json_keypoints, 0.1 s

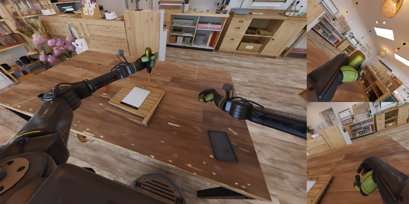R 592 -98 118, 24 78 -58, 96 -27 3, 0, tips 17 37 106, 18 58 108, 6 43 74, -10 40 66, -21 39 60. L 660 158 272, 7 -99 8, -98 -8 -17, 0, tips 36 -65 101, 20 -35 72, 5 -34 72, -9 -29 68, -21 -28 67. Base. Head 17 47. Camera 100 23 534, 65 20 -73, 29 -96 0
{"right": {"points": [563.8, -191.5, 187.6, 582.4, -95.5, 117.3, 601.6, -100.9, 117.9], "thumb": [17.1, 36.6, 106.4], "index": [18.3, 57.7, 108.0], "middle": [6.2, 43.2, 74.1], "ring": [-9.6, 39.8, 66.0], "little": [-21.0, 38.8, 59.9]}, "left": {"points": [651.7, 277.0, 263.1, 649.7, 156.9, 270.8, 669.3, 158.4, 274.1], "thumb": [36.5, -65.4, 101.5], "index": [19.6, -35.1, 71.9], "middle": [5.2, -33.6, 71.7], "ring": [-8.7, -28.7, 67.6], "little": [-20.9, -27.9, 66.8]}, "base": [0.0, 0.0, 0.000], "head": [0.294, 0.816]}

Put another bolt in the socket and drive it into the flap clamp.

{"right": {"points": [537.0, -205.2, 179.6, 564.6, -117.6, 101.6, 582.9, -125.7, 101.6], "thumb": [17.0, 36.7, 106.4], "index": [18.1, 57.5, 108.0], "middle": [6.1, 43.4, 74.2], "ring": [-9.6, 39.9, 66.1], "little": [-20.8, 38.7, 59.8]}, "left": {"points": [651.4, 277.3, 264.1, 649.2, 157.1, 271.1, 669.4, 158.6, 274.5], "thumb": [34.2, -70.4, 98.5], "index": [22.6, -43.1, 54.9], "middle": [5.3, -44.6, 54.7], "ring": [-9.9, -43.7, 53.6], "little": [-20.9, -38.9, 46.8]}, "base": [0.1, -0.1, 0.000], "head": [0.292, 0.816]}
